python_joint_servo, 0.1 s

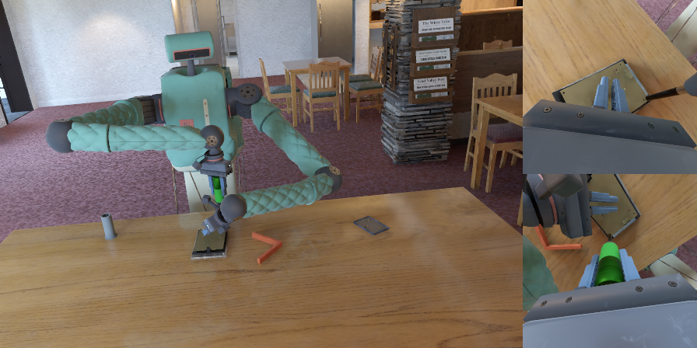R joints 97 21 -97 115 -87 83 -56, 601 100 185, 0 1 -100, -51 -86 0, 35. L joints 51 36 -59 102 108 -90 105, 656 43 57, -52 -54 -67, -72 70 0, 8. Torso joints 606. Base. Camera 2022 223 828, -92 2 -38, 6 100 -8
right.servo_j([1.690, 0.364, -1.686, 2.011, -1.510, 1.454, -0.975])
right.gripper.move(0.035)
left.servo_j([0.898, 0.627, -1.028, 1.773, 1.878, -1.570, 1.827])
left.gripper.move(0.008)
torso.move(0.606)
base.move(0.000, 0.000, 0.000)

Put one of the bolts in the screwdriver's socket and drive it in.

right.servo_j([1.687, 0.362, -1.688, 2.009, -1.515, 1.452, -0.975])
right.gripper.move(0.000)
left.gripper.move(0.009)
